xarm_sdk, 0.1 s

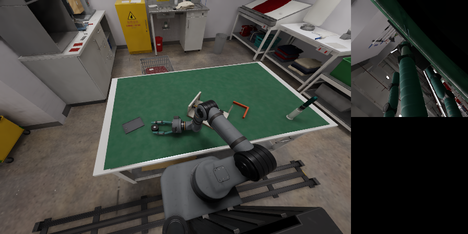R 494 201 36, 28 95 -13, -4 -12 -99, 74. Base. Camera 12 153 764, 58 -13 -80, -22 -98 0
arm.set_servo_cartesian([494.0, 200.8, 36.1, -97.5, 0.3, -16.2])
arm.set_gripper_position(493)
base.move(0.0, 0.0, 0.0)

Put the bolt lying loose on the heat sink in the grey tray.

arm.set_servo_cartesian([493.9, 200.8, 37.9, -97.6, 0.3, -16.2])
